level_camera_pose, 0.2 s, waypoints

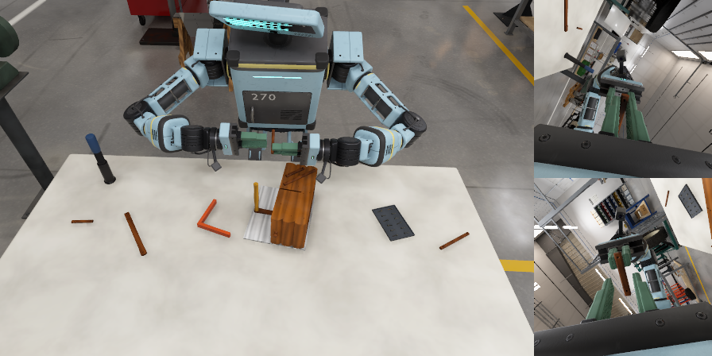R -13 667 805, 100 0 -5, 1 94 34, 30. L 26 676 779, -100 0 5, -2 -94 -34, 11. Base. Camera 1823, 0 71 70, 100 0 0
R497667451600500495501594534030 L506669445400500505498406466011 B500500500

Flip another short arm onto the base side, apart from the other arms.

R499667451600500495501594534026 L506669445400500505498406466009
